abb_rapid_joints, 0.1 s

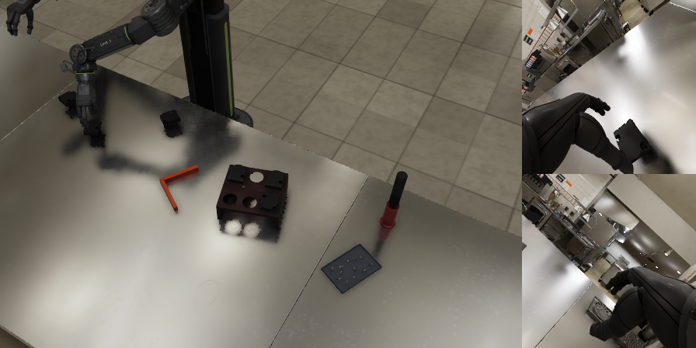R joints 10 38 -2 124 28 -60 18, 547 -272 285, 49 7 -87, 86 12 50, 56, tips 12 5 104, 20 74 105, 5 74 106, -9 34 55, -18 33 50. L joints 78 4 -111 62 49 -71 106, 616 26 100, -1 0 -100, -86 -51 1, 81, tips 13 8 104, 20 -87 105, 5 -87 105, -8 -33 56, -18 -33 50. Torso joints 777. Base. Camera 1443 1196 1326, -56 -33 -76, -50 86 0
T_ROB_R: MoveAbsJ [10.0,38.5,-2.0,124.3,28.1,-59.8,18.1], vmax, fine, tool0;
T_ROB_R: g_MoveTo 56.2;
T_ROB_R: Set_thumb [12.5,4.9,104.4];
T_ROB_R: Set_index [19.9,73.9,105.2];
T_ROB_R: Set_middle [4.9,73.6,105.5];
T_ROB_R: Set_ring [-8.6,33.6,55.3];
T_ROB_R: Set_little [-17.9,32.7,50.0];
T_ROB_L: MoveAbsJ [77.5,3.8,-110.6,61.7,49.3,-71.2,106.2], vmax, fine, tool0;
T_ROB_L: g_MoveTo 80.6;
T_ROB_L: Set_thumb [12.5,8.2,104.0];
T_ROB_L: Set_index [20.2,-86.5,104.9];
T_ROB_L: Set_middle [5.4,-86.8,105.3];
T_ROB_L: Set_ring [-8.1,-33.3,55.7];
T_ROB_L: Set_little [-18.2,-33.3,50.2];
Set_torso [776.8];
Set_base [0.0,0.0,0.0];

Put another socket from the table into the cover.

T_ROB_R: g_MoveTo 56.5;
T_ROB_R: Set_thumb [12.1,4.4,104.4];
T_ROB_R: Set_index [19.8,74.3,105.2];
T_ROB_R: Set_middle [4.9,73.5,105.5];
T_ROB_R: Set_ring [-8.6,33.6,55.4];
T_ROB_R: Set_little [-17.9,32.7,50.1];
T_ROB_L: MoveAbsJ [74.0,2.4,-111.6,57.3,46.7,-67.7,106.6], vmax, fine, tool0;
T_ROB_L: g_MoveTo 80.5;
T_ROB_L: Set_thumb [12.6,7.4,104.4];
T_ROB_L: Set_index [20.1,-86.5,104.9];
T_ROB_L: Set_middle [5.4,-87.0,105.3];
T_ROB_L: Set_little [-18.1,-33.3,50.3];
Set_base [0.0,-0.1,0.0];
